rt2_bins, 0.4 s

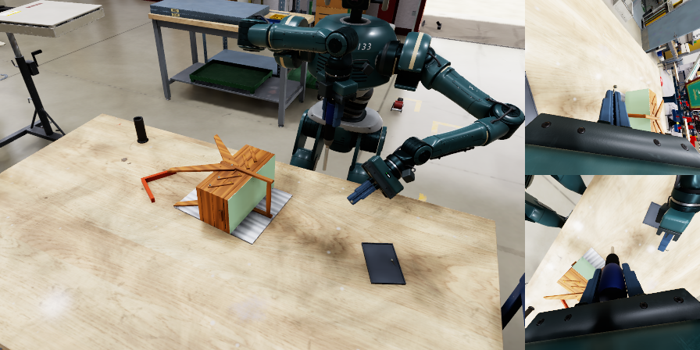R 429 61 371, -1 0 -100, 56 83 0, 35. L 542 177 213, 63 -56 -53, -15 -76 63, 2. Base. Camera 1315 269 860, -72 -34 -61, -43 90 1

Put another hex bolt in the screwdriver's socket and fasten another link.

0 128 128 128 128 128 128 252 116 112 133 130 91 84 255 128 128 128
